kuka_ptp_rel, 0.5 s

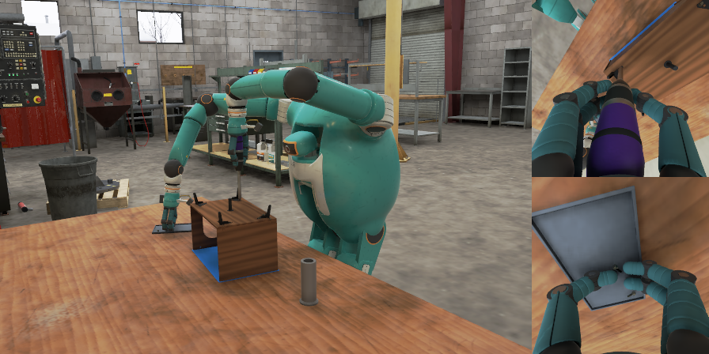R joints 95 58 -132 82 -69 30 157, 508 -354 764, 14 2 -99, 58 81 10, 7, tips 0 -12 130, 12 12 131, -12 12 130. L joints 111 35 -78 101 -74 84 129, 372 -39 1054, 1 -4 -100, 77 64 -2, 21, tips 0 19 144, 12 -19 146, -12 -17 146. Torso joints 484. Base. Camera 1099 1338 1319, -51 -84 -20, -85 52 -3

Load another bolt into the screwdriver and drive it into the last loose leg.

R: GRIP(9.8)
L: PTP_REL {A1 -0.18, A2 -0.12, A3 -0.12, A4 0.06, A5 -0.23, A6 -0.17, A7 -0.14}
L: GRIP(5.5)
